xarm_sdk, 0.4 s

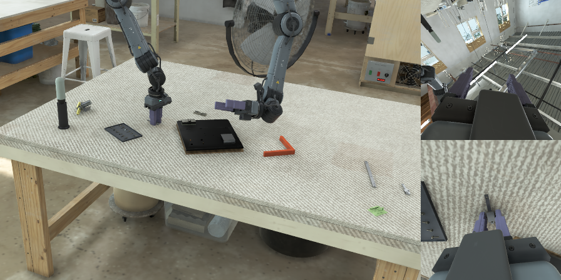R 237 -126 772, -1 -2 -100, -97 25 0, 22. L 391 249 990, 68 -69 23, 56 70 45, 78. Base. Camera 1907 848 1663, -82 -35 -45, -42 91 6
right.set_servo_cartesian([237.3, -126.4, 772.3, 179.9, -1.0, -104.4])
right.set_gripper_position(202)
left.set_servo_cartesian([391.3, 248.8, 990.0, 62.4, 59.8, 20.3])
left.set_gripper_position(707)
base.move(0.0, 0.0, 0.0)

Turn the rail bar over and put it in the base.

right.set_servo_cartesian([237.0, -125.9, 791.8, 179.8, -1.1, -104.4])
right.set_gripper_position(355)
left.set_servo_cartesian([391.2, 248.9, 990.0, 62.4, 59.8, 20.3])
